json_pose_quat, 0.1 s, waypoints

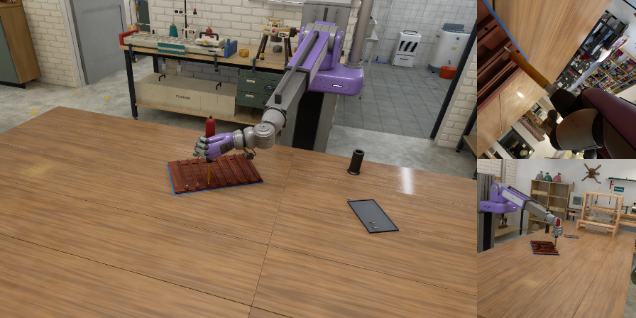R 757 -324 145, -27 -96 -8, 95 -25 -18, 0, tips 36 64 103, 19 32 74, 5 29 74, -8 26 68, -20 28 66. Base. Camera 1623 38 663, -83 -20 -52, -27 96 5
{"arm": {"position": [0.757, -0.324, 0.145], "rotation": [0.359, 0.542, 0.496, -0.575], "gripper": 0.000, "thumb": [0.036, 0.064, 0.103], "index": [0.019, 0.032, 0.074], "middle": [0.005, 0.029, 0.074], "ring": [-0.008, 0.026, 0.068], "little": [-0.020, 0.028, 0.066]}, "base": [0.000, 0.000, 0.000]}

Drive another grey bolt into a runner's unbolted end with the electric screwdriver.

{"arm": {"position": [0.756, -0.324, 0.145], "rotation": [0.354, 0.545, 0.501, -0.571], "thumb": [0.034, 0.066, 0.102], "index": [0.021, 0.031, 0.070], "ring": [-0.009, 0.026, 0.066], "little": [-0.018, 0.029, 0.052]}}
